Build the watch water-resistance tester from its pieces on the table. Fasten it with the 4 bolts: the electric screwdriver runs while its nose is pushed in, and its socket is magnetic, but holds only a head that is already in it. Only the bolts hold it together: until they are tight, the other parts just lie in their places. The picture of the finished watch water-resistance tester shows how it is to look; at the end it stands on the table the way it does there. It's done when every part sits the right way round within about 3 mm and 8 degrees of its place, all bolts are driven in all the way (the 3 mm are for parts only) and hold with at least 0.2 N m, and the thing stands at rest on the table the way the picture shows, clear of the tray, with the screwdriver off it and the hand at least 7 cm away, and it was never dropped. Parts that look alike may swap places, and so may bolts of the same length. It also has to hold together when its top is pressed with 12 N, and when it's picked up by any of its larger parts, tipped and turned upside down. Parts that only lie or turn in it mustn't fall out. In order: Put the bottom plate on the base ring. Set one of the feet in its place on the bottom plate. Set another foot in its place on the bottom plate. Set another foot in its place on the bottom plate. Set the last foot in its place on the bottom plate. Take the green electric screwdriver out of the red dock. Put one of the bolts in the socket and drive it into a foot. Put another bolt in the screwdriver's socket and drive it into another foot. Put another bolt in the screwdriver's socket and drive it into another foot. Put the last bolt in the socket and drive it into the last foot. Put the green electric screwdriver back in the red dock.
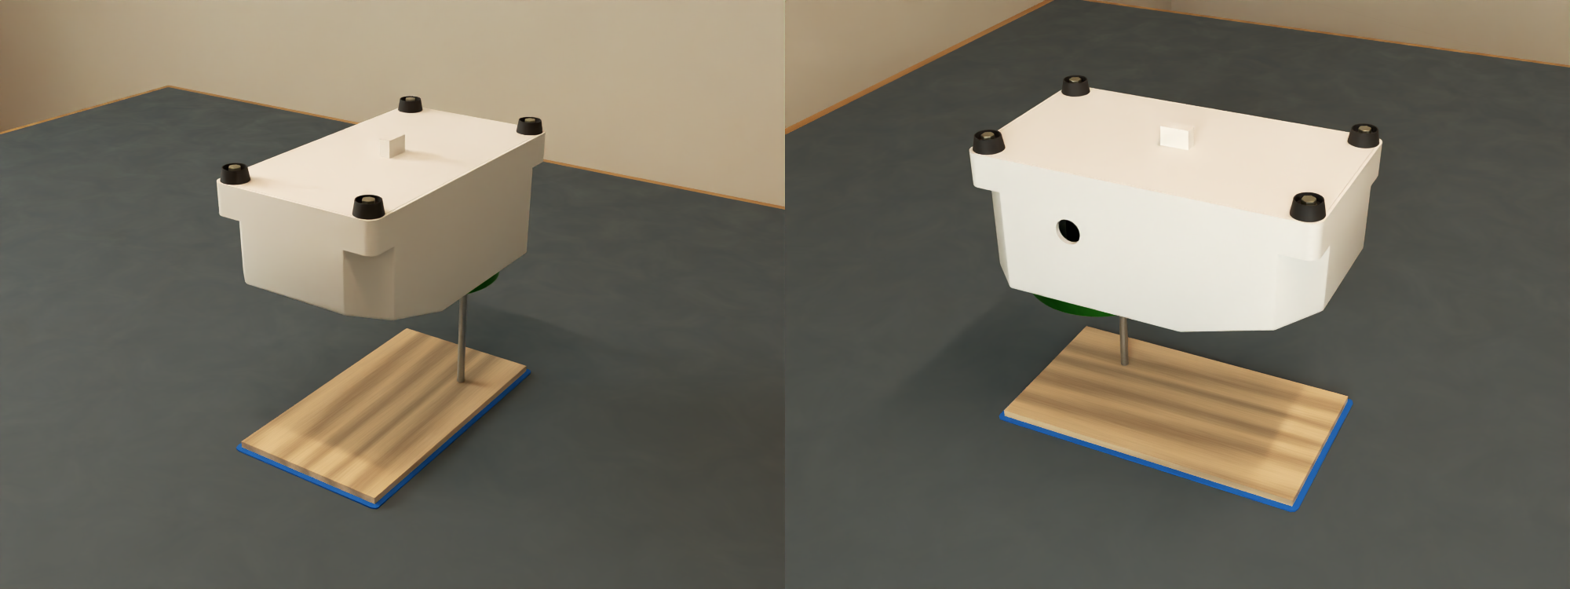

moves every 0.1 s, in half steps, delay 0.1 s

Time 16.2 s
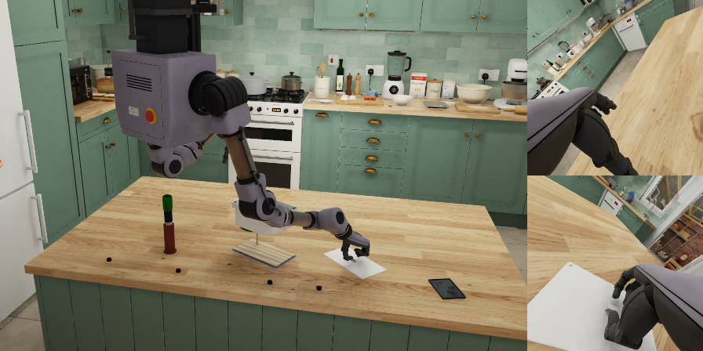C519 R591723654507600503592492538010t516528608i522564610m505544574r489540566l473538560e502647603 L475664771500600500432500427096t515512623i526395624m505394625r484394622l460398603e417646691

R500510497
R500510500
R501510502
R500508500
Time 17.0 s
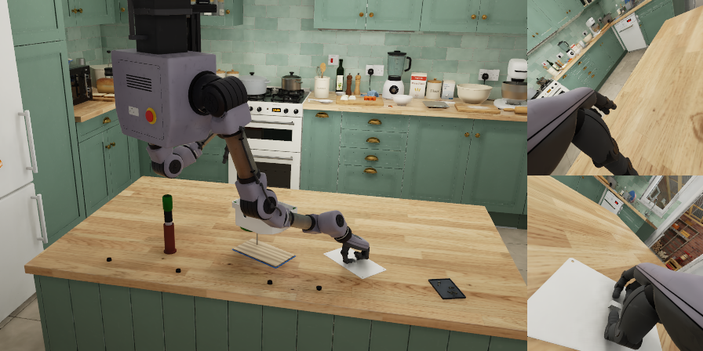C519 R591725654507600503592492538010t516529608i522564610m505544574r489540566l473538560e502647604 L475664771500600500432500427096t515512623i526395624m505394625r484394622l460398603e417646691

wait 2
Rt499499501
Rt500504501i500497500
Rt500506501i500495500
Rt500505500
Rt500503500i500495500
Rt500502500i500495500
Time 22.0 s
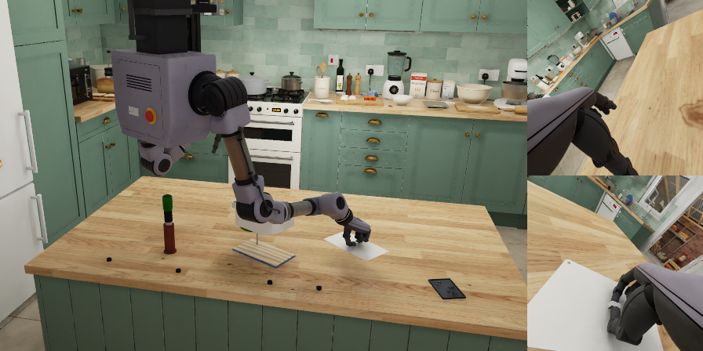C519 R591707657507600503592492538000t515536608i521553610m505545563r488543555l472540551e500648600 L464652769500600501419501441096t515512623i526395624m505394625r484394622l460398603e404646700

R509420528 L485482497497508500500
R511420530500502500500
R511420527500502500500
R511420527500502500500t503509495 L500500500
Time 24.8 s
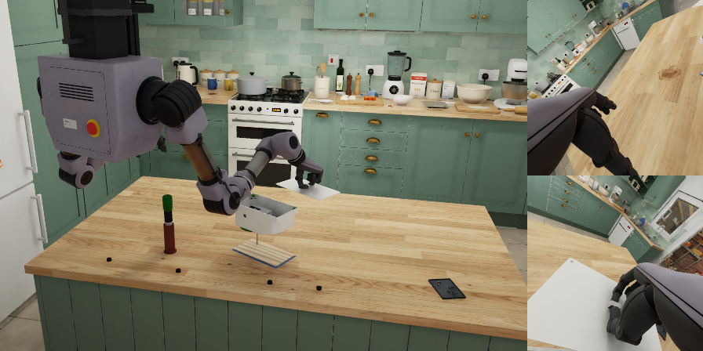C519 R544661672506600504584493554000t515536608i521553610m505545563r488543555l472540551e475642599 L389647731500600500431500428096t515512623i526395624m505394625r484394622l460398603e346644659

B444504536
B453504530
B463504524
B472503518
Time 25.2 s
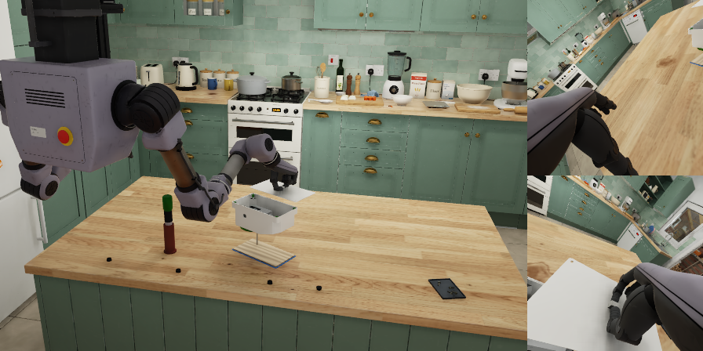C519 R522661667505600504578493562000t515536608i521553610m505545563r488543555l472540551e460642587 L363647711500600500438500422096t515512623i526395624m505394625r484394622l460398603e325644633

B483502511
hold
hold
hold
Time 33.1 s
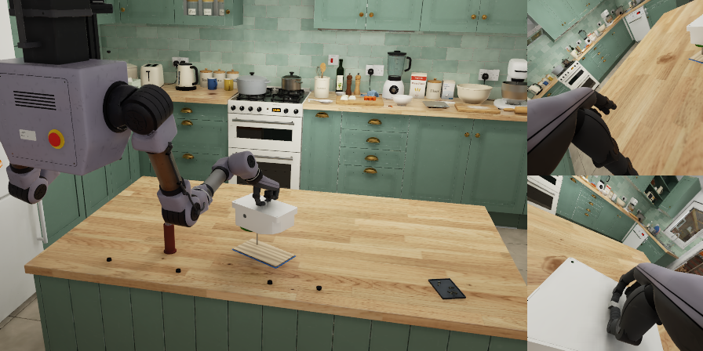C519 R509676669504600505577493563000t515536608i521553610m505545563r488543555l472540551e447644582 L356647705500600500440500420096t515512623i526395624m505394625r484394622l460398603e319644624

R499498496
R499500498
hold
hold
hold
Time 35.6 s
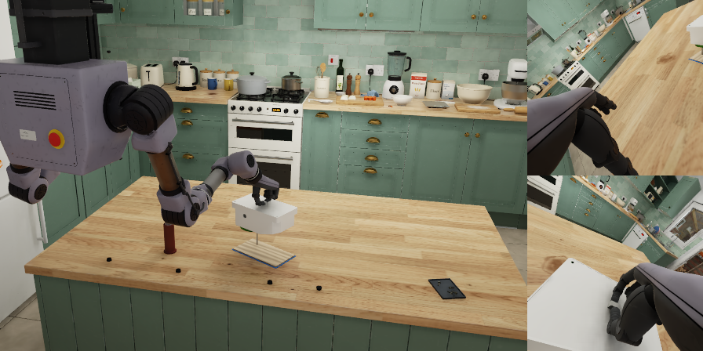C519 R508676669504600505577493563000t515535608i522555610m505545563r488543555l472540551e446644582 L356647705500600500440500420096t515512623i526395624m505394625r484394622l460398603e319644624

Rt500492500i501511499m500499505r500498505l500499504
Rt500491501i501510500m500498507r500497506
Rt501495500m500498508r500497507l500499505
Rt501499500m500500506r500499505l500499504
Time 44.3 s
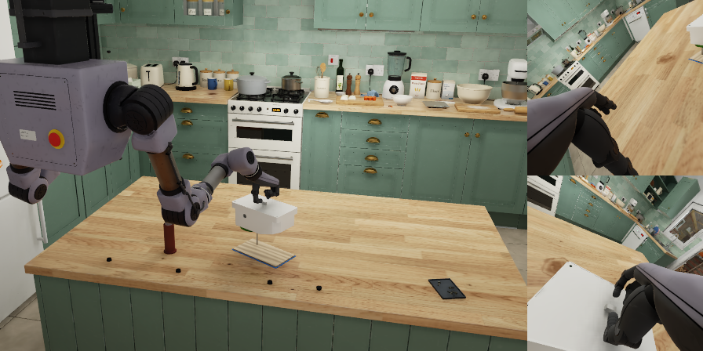C519 R509670669505600506577493563014t516526608i523567610m505544574r489540566l473537560e447644582 L356647705500600500440500420096t515512623i526395624m505394625r484394622l460398603e319644624

R539472443497496500500
R556488423497494502500
R566498412497494502500
R567500411498494501500
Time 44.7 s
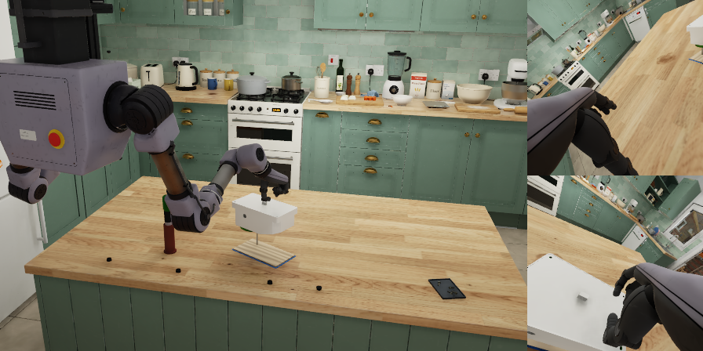C519 R517667656504600504575494566017t516525608i523569610m505544574r489540566l473537560e455645574 L356647705500600500440500420096t515512623i526395624m505394625r484394622l460398603e319644624

R563506415498494501500
R561516419497494502500
R559534423497496502500
R554550429498496501500
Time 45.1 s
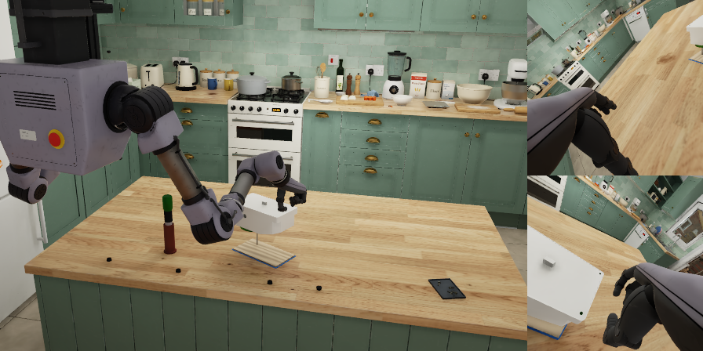C519 R532670637503600502572496569017t516525608i523569610m505544574r489540566l473537560e475641548 L356647705501600500440500420096t515512623i526395624m505394625r484394622l460398603e319644624

R547566437498496501500
R544572443498496501500
R544578443498496501500
R544578443500496500500
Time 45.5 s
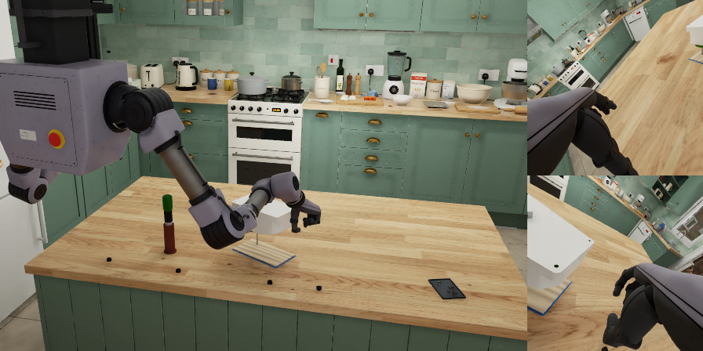C519 R540683626502600501570498571017t516525608i523569610m505544574r489540566l473537560e480637538 L356647705500600500440500420096t515512623i526395624m505394625r484394622l460398603e319644624

R543580441500496500500
R543580441498496501500
R541574445498496501500
R537568450
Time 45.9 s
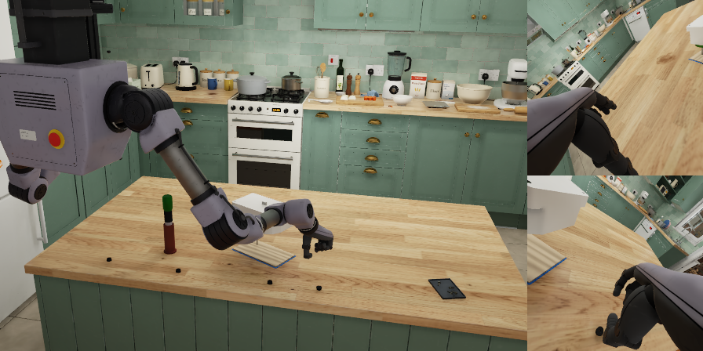C519 R549700613501600500568500574017t516525608i523569610m505544574r489540566l473537560e482634533 L356647705500600500440500420096t515512623i526395624m505394625r484394622l460398603e319644624

R527562463500498500500
R515558480
R505552493
R500544500499500498500
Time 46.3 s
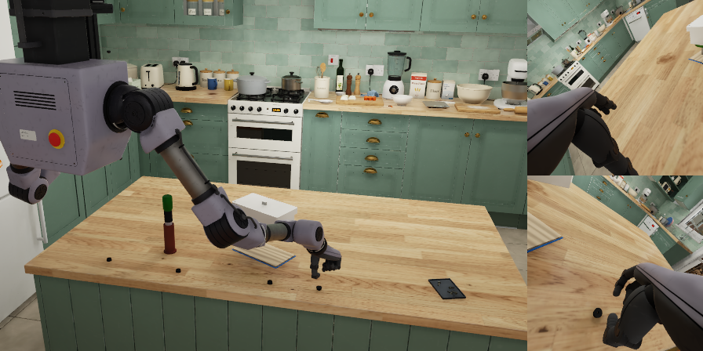C519 R555713607500600500567500575017t516525608i523569610m505544574r489540566l473537560e483635536 L356647705500600500440500420096t515512623i526395624m505394625r484394622l460398603e319644624

R501532502
R501514502
hold
hold
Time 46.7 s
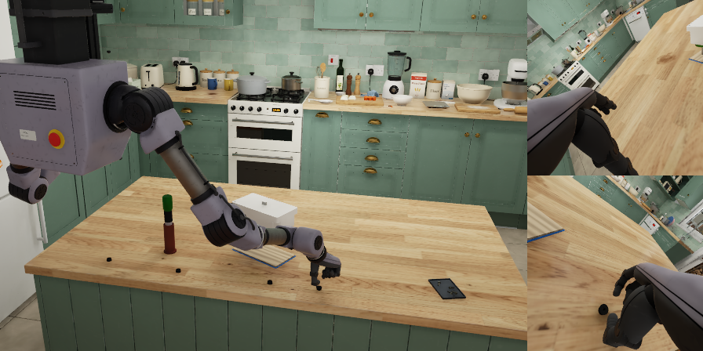C519 R555718607501600500567500575017t516525608i523569610m505544574r489540566l473537560e481637541 L356647705500600500440500420096t515512623i526395624m505394625r484394622l460398603e319644624

hold
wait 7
R500502500
R500506500
R498508501
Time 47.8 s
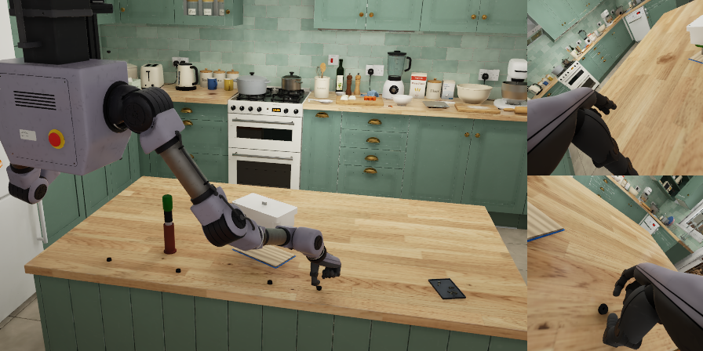C519 R555718607501600500567500575017t516525608i523569610m505544574r489540566l473537560e481637542 L356647705500600500440500420096t515512623i526395624m505394625r484394622l460398603e319644624

R497510502
R498512504
R500512503
R500510503
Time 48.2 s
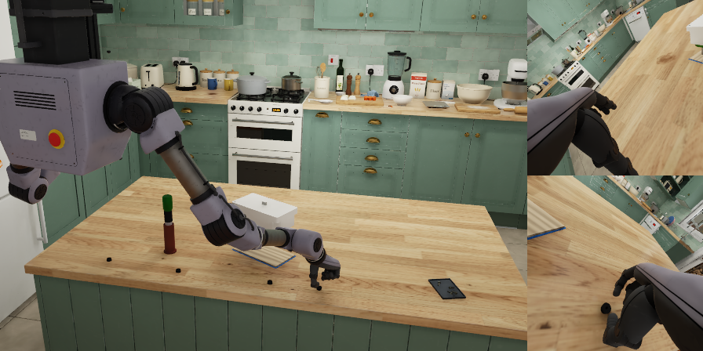C519 R554720607501600499567500575017t516525608i523569610m505544574r489540566l473537560e481637543 L356647705500600500440500420096t515512623i526395624m505394625r484394622l460398603e319644624

R500510500
R498512501
R498512501
R497512502
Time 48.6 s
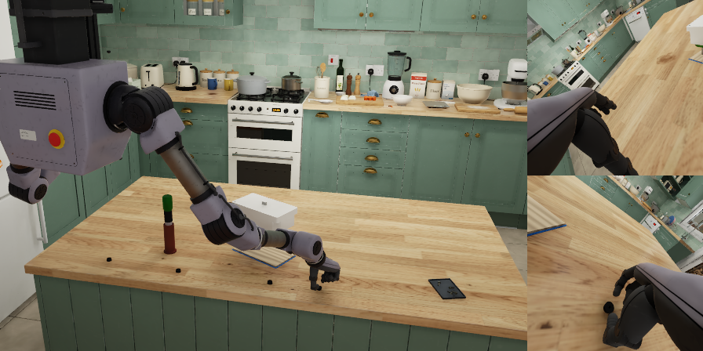C519 R554722607501600500567500575017t516525608i523569610m505544574r489540566l473537560e480638546 L356647705500600500440500420096t515512623i526395624m505394625r484394622l460398603e319644624

R498510501
R500510500
R500508500
R500508500
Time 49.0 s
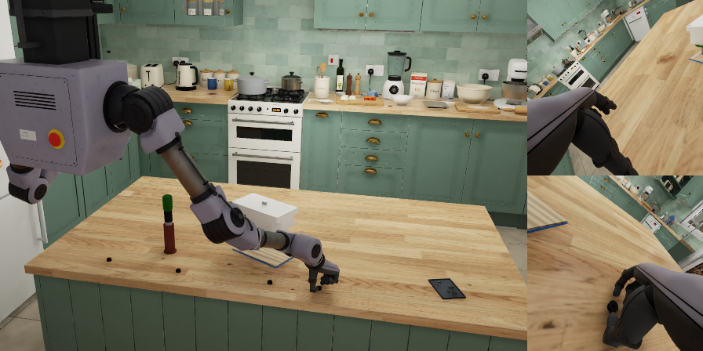C519 R554725608501600500567500575017t516525608i523569610m505544574r489540566l473537560e480638548 L356647705500600500440500420096t515512623i526395624m505394625r484394622l460398603e319644624

R501508502
R501506502
R500500500
hold
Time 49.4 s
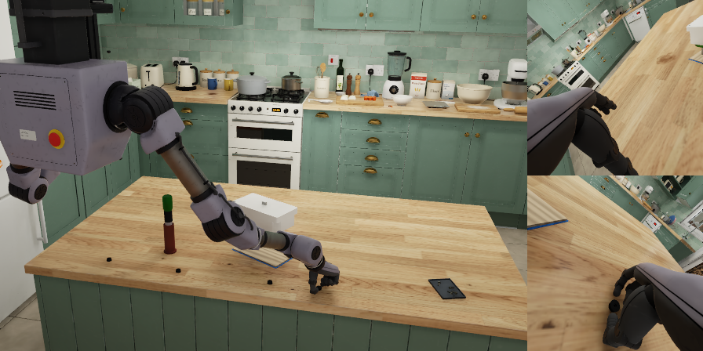C519 R554726608501600500567500575016t516525608i523568609m505544574r489540566l473537560e480638549 L356647705500600500440500420096t515512623i526395624m505394625r484394622l460398603e319644624

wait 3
Ri500500501
Rt500502500i500498500
Rt500505500i500495500
R500500500
Ri500495500
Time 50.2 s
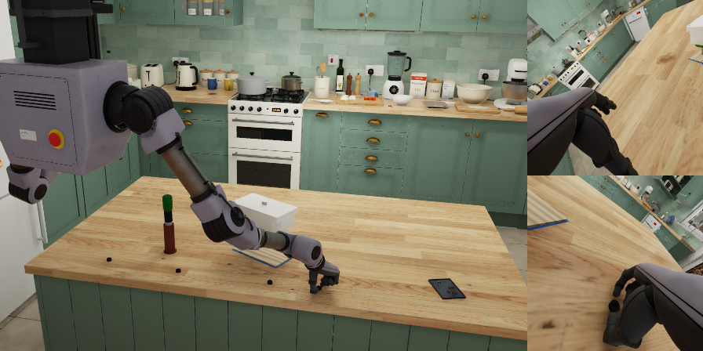C519 R554726608501600500567500575012t516527608i523566609m505544574r489540566l473537560e480638549 L356647705500600500440500420096t515512623i526395624m505394625r484394622l460398603e319644624

Ri500495500
Rt500501500i500495500
Rt500502500i500495500
Rt500499500i500499500
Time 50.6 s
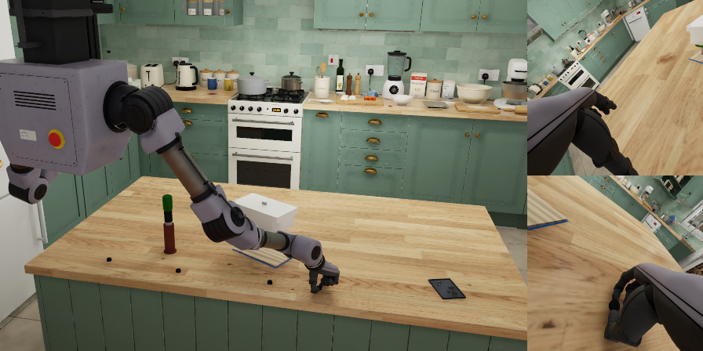C519 R554726608501600500567500575008t516529608i522561610m505544574r489540566l473537560e480638549 L356647705500600500440500420096t515512623i526395624m505394625r484394622l460398603e319644624

Rt500501499i500499499m500500498r500500499l500500498
Rm500500497r500500497
Rt501504499i500497499m500500497l500500497
Rm500500497r500500497
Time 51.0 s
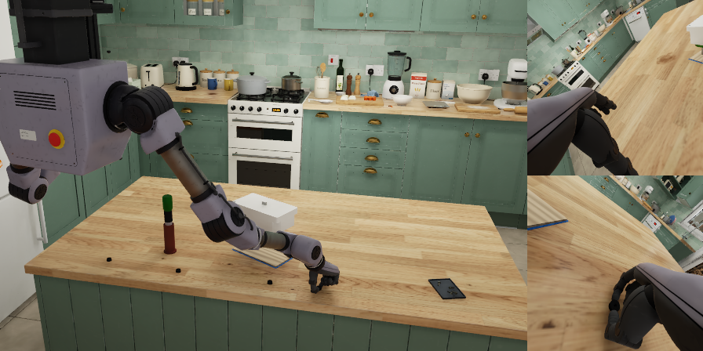C519 R554726608501600500567500575007t515529608i522560609m505544572r489540564l473537558e480638549 L356647705500600500440500420096t515512623i526395624m505394625r484394622l460398603e319644624

Rm500500497r500501498l500501498
Rr500501498
Rl500501499 Lm500503500
Rt500502499m500500499r500500499 Lm500520498r501513501l501503502
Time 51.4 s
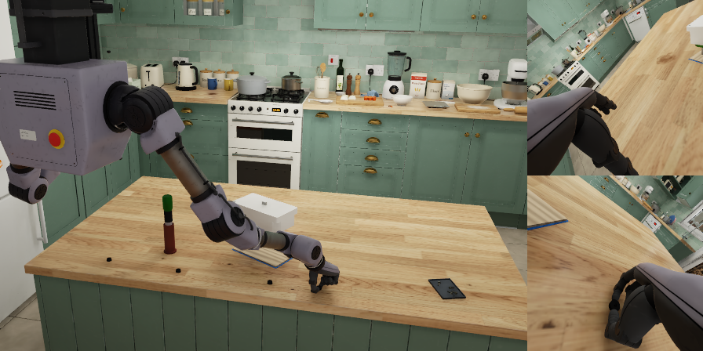C519 R554726608501600500567500575006t516530608i522559610m505544569r489541562l473538556e480638549 L356647705500600500440500420096t515512623i526395624m505394625r484394622l460398603e319644624

Rl500500499 Lm500547483r503539494l505524506
Li500501500m500556459r505561468l512555493
Lm500540454r504551451l512560464
Lm500516467r501526452l507538452
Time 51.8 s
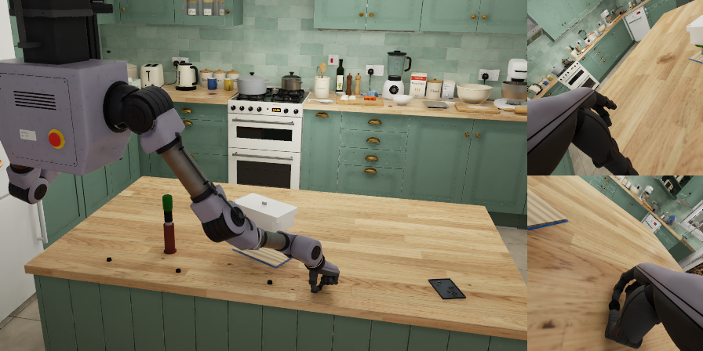C519 R554726608501600500567500575007t515530608i522559610m505544568r489541561l473538555e480638549 L356647705500600500440500420075t515512623i526396625m505449598r488447604l469440605e319644624

Lm500503486r500505473l501510465
Lr500500491l500500488
Lr500500498l500499496
Lr500500499
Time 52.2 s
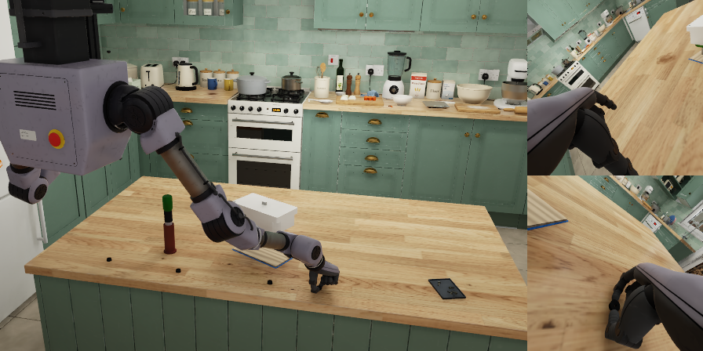C519 R554726608501600500567500575007t515530608i522559610m505544568r489541561l473538555e480638549 L356647705500600500440500420071t515512623i526396624m505456575r489460567l473463561e319644624

hold
Ll500500499
hold
Lt500499500i500503501
R502486499 L507496499496500498500t500496501i499508501
R502468499 L517492499492500493500t500493501i499511501
R497444502503498500500 L533486500486500488500t500491501i499512500
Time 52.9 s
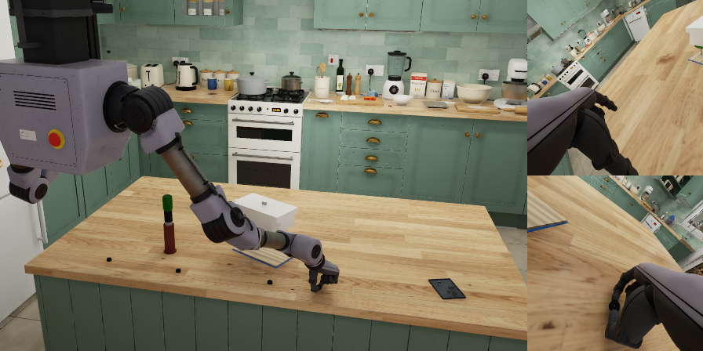C519 R554724608501600500567500575007t515530608i522559610m505544568r489541561l473538555e480638548 L357646705501600498440499420066t515510624i525401626m505456575r489460566l473463560e320644624

R485430510507496502500 L546480500479500483500t500490501i499511495
R472422517512494503500 L556474499474500480500t500490498i499511491
R460422524518492501500 L560472499473500478500t500489493i499510487
R453424527522492503500 L560472499471500477500t500489488i499509488
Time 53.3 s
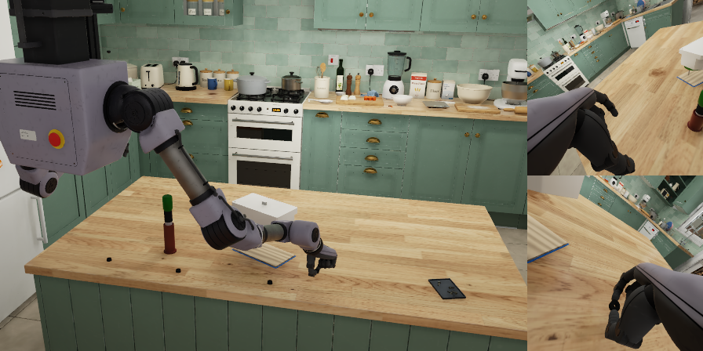C519 R550709611500600506564495576007t515530608i522559610m505544568r489541561l473538555e481636536 L367642704514598483440494420045t515497624i524417619m505456575r489460566l473463560e325642630

R448426528521492504500 L558472500471500477500t500489486i499509493
R450426530521490504500 L558472500471500477500t500490490i499508497
R452426530522490503500 L561472500473500478500t500490495i500503500
R454428529524490504500 L562474497473500478500t500497499i500503500
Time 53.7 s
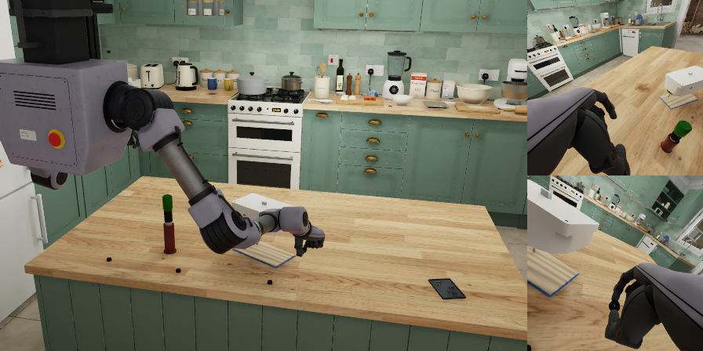C519 R540694617498598521560484579007t515530608i522559610m505544568r489541561l473538555e482631523 L380636703529588463438488422025t515483609i523428610m505456575r489460566l473463560e331637638

R455426530524490504500 L564472498471500477500t500496500
R455426530521490504500 L560472499471500477500t500500499
R454426529521490504500 L558474500474500477500t501494498i500506498m500500498r500500498l500500499
R453426527522492503500 L559476497474498477500t501489497i499511496m500500497r500500497l500500497
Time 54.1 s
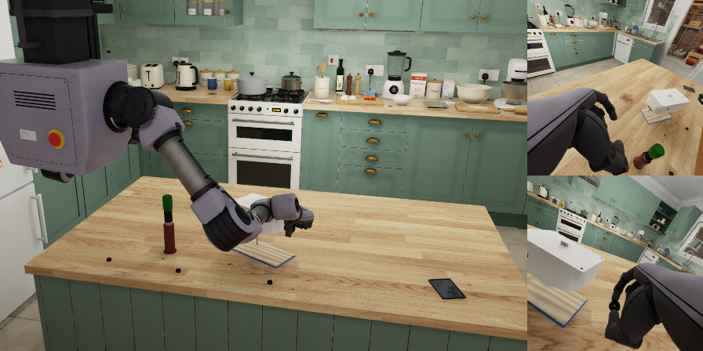C519 R530678624495593535555473579007t515530608i522559610m505544568r489541561l473538555e485626515 L394630702542573446435482426020t516479608i523430610m505456575r489460566l473463560e337634643

R451426526522492503500 L562478497471498477500t501487497i499512495m500500497r500500497
R451428528522490503500 L562478497471500477500t499502502i500495502m500500501r500500502l500500501
R452428530522490503500 L562476497473500478500t499507502
R455426530522490503500t501502500 L562476497471500477500
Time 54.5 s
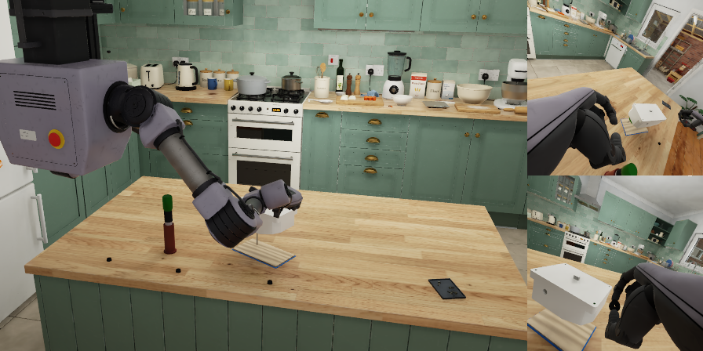C519 R519662631491587549550461577007t515530608i522559610m505544568r489541561l473538555e487621511 L407624701552553433432478430009t516471607i522437608m505456573r489460565l473463558e343631646

R458428528521490504500 L562476497473498478500
R455428527521490504500 L558480495475498481500
R453428527522490503500i500497498 L553486489479500483500
R451428528522492503500 L542496482486500488500
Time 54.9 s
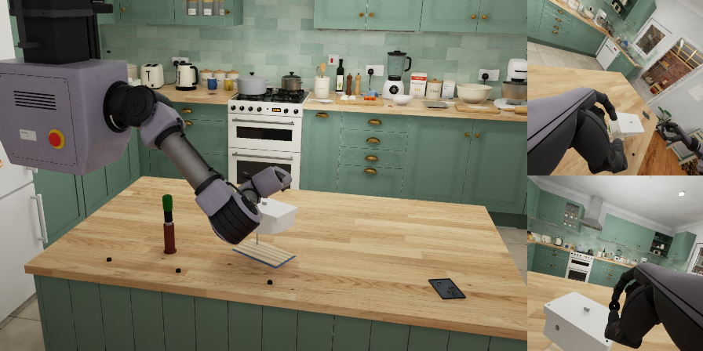C519 R510647637485578561546451574007t516530609i522559610m505544568r489541561l473538555e489618510 L420619700558532425429475434018t515477608i523431610m505456574r489460566l473463559e349628647

R454428529522492503500t500503499 L536504474
R454426529522490503500i500498499 L531508471499498498500
R455430527521490504500 L526508472
R452438530522490503500 L515506480
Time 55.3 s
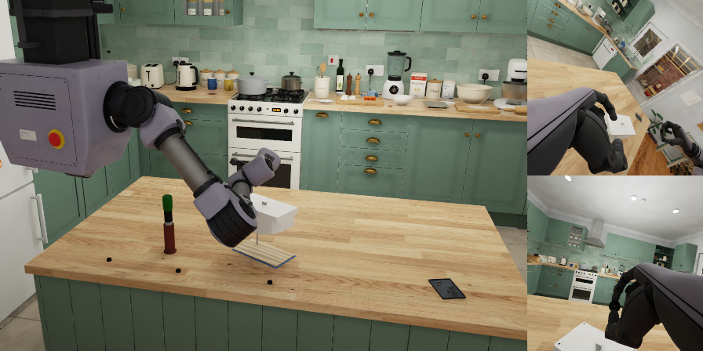C519 R500631643480567571542440568007t515530609i522558609m505544568r489541561l473538555e488621512 L427619694560526424428475435018t515477608i523430610m505456574r489460566l473463559e355630643

R450450534525490503500
R444464539527490505500
R440474540528488503500
R435488541530486502500 L500500500
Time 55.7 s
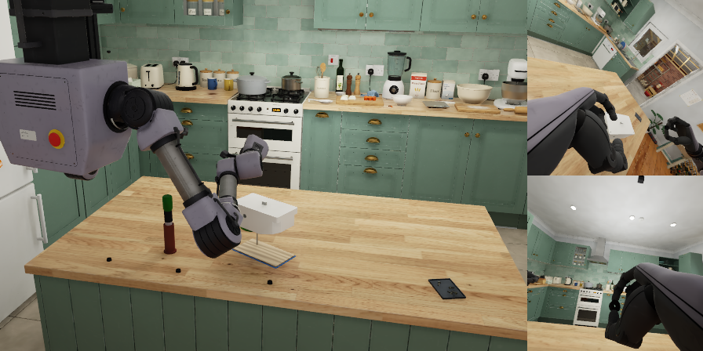C519 R489621651473553580539430559007t515530609i522558609m505544568r489541561l473538555e478633520 L428620693560526424428475435018t515477608i523430610m505456574r489460566l473463559e356631640

R435498544530486502500
R433504545531486504500
R433506545531486504500i500498500
R437506542528488503500
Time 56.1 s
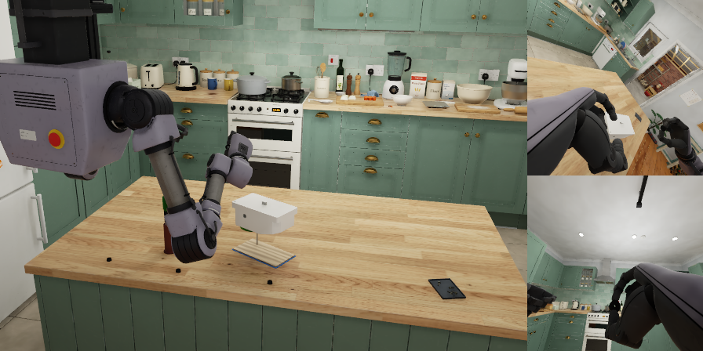C519 R474619661464533587535418546007t515530609i522558609m505544568r489541561l473538555e463644531 L428619693560526424428475435018t515477608i523430610m505456574r489460566l473463559e356631640

R440506540527488502500
R440506537525486503500
R439506538528486503500
R435506544530486502500
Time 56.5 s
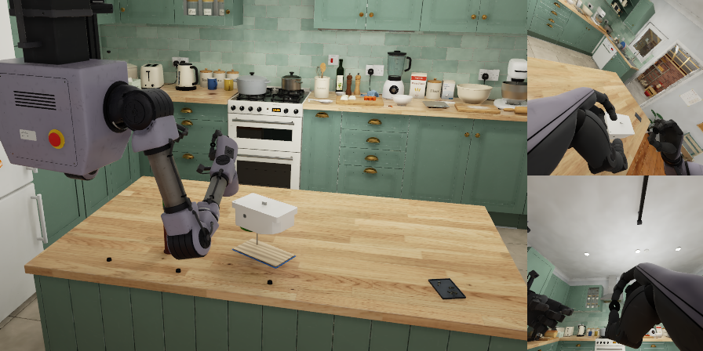C519 R460619669456514589534411531006t515530609i522559610m505544568r489541561l473538555e458647540 L429620693560526424428475435018t515477608i523430610m505456574r489460566l473463559e356631640

R433506548531486504500
R432508549531484504500
R432508549530484502500
R433508548530486502500
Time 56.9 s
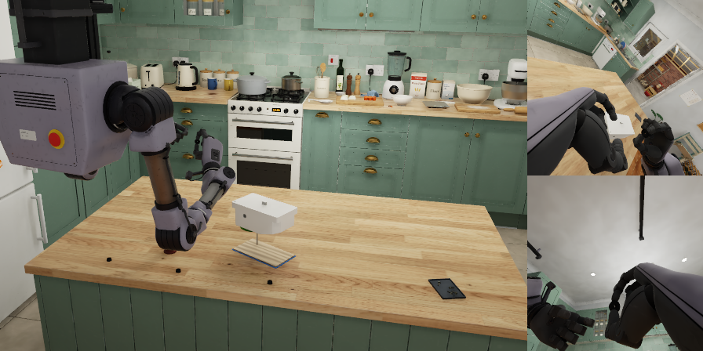C519 R446619679448493585534407513006t515530608i522559610m505544568r489541561l473538555e447650556 L428620693560526424428475435018t515477608i523430610m505456574r489460566l473463559e356631640

R435510546530486502500
R442510543524488501500
R456504535516490500500
R475500523507494499500
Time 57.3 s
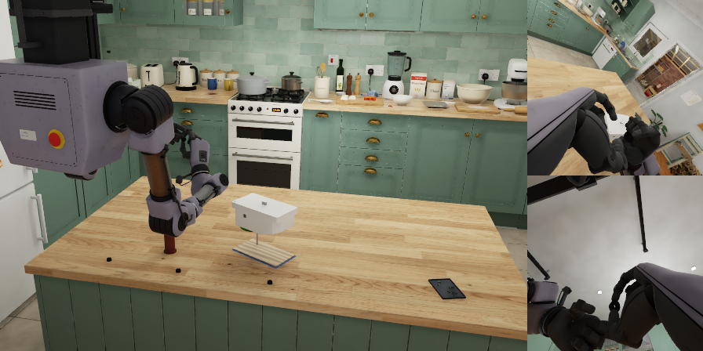C519 R432619688442475577536407497006t515530608i522559610m505544568r489541561l473538555e439647574 L429619693560526424428475435018t515477608i523430610m505456574r489460566l473463559e356631640

R490500510
Rt501503499
hold
R500502500
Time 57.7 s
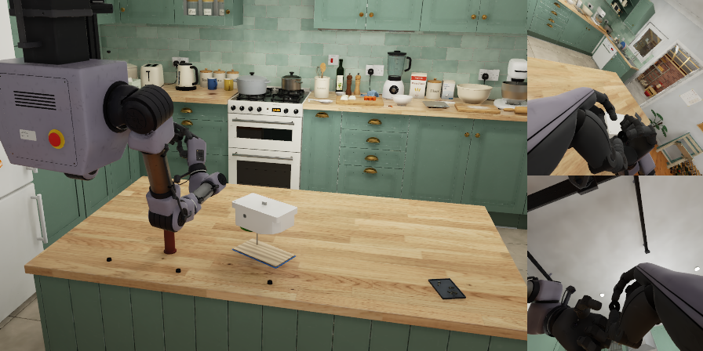C519 R430619690440474576535407496006t515530608i522559610m505544568r489541561l473538555e438646579 L429620693560526424428475435018t515477608i523430610m505456574r489460566l473463559e356631640

hold
hold
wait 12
L502502496
L505506491
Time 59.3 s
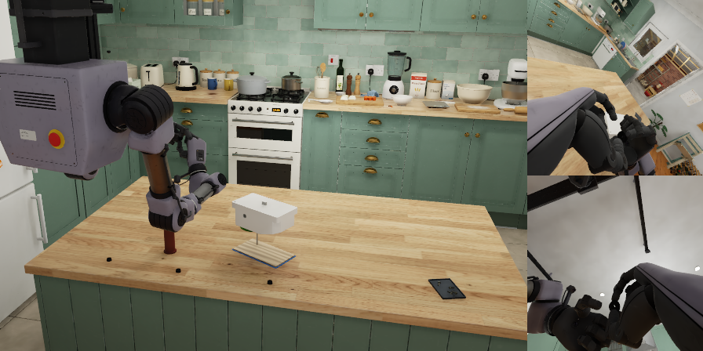C519 R430619690440474576535407496006t515530608i522559610m505544568r489541561l473538555e438646579 L429620692560526424428475435018t515477608i523430610m505456574r489460566l473463559e357631640

L509508485
L510508484
L510506484
L510506487
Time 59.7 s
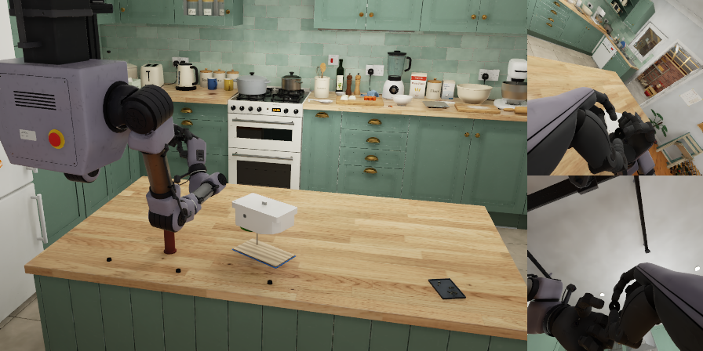C519 R430619690440474576535407496006t515530608i522559610m505544568r489541561l473538555e438646579 L431621689560526424428475435018t515477608i523430610m505456574r489460566l473463559e359633637

L508504491
L503502495
hold
hold
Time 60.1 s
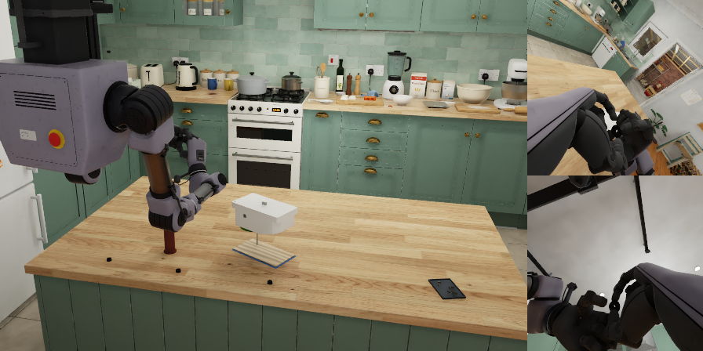C519 R430619690440474576535407496006t515530608i522559610m505544568r489541561l473538555e438646579 L432622688560526424428475435018t515477608i523430610m505456574r489460566l473463559e360633636

Lt500497500i500503500
Lt500495500i499505500
Li499505500
Li499505499
Li499505500
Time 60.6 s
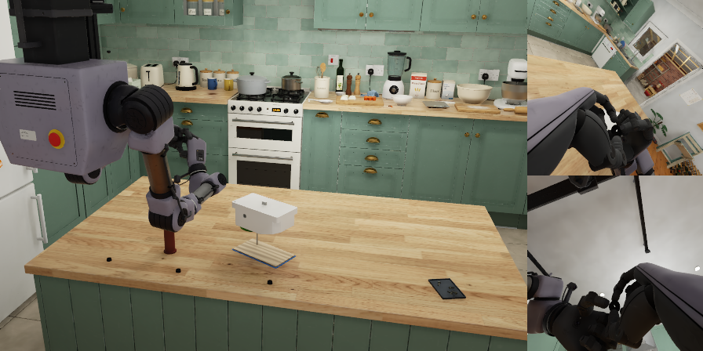C519 R430619690440474576535407496006t515530608i522559610m505544568r489541561l473538555e438646579 L432622688560526424428475435011t515472608i522436610m505456574r489460566l473463559e360633636

Lt500499500i499505500
Lt500498500i500505500
Lt500497500i500505500
Lt500496500i500505500
